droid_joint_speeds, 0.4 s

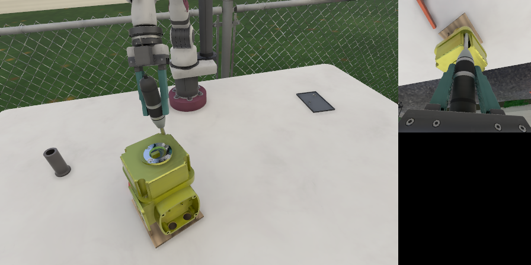R joints 21 10 105 -5 47 -19, 430 -139 269, 42 -6 -90, 31 95 9, 35. Camera 866 -125 561, -74 15 -65, 22 97 -4

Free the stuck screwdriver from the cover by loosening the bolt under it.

[-0.03, 0.06, -0.11, -0.11, 0.13, 0.04, 0.68]
